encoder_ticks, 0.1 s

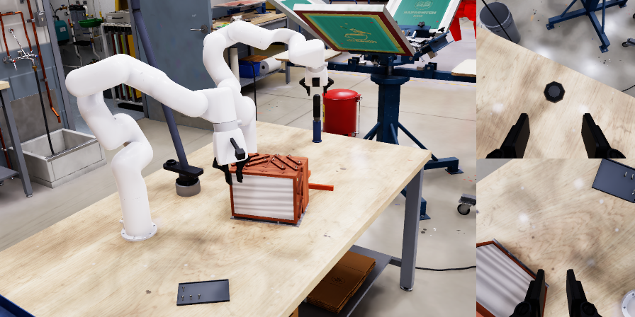R joints 20 -27 9 144 -8 56 64, 390 -183 234, 20 -11 -97, -52 -86 0, 26. L joints -31 -29 -19 142 -43 61 -93, 219 688 270, -22 45 -87, 90 44 0, 62. Camera 1299 -1315 907, -57 73 -39, 80 59 -7
2275,1739,2152,3683,1953,2690,2773,26,1695,1715,1834,3661,1557,2744,992,62

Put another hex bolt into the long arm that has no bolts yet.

2207,1694,2166,3765,1849,2608,2830,26,1695,1715,1834,3661,1557,2744,991,62
